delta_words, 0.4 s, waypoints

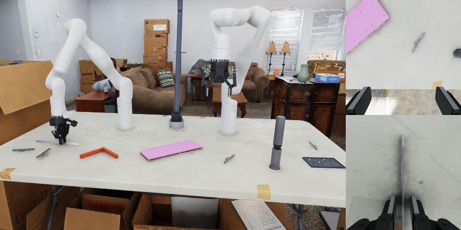R -603 516 1292, 0 100 0, -18 0 -98, 20. L 197 215 1079, 0 100 0, 99 0 -13, 85. Camera 542, 0 28 96, 100 0 0

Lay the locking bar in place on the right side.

R right 0 tipaway 0 close 20 L right 0
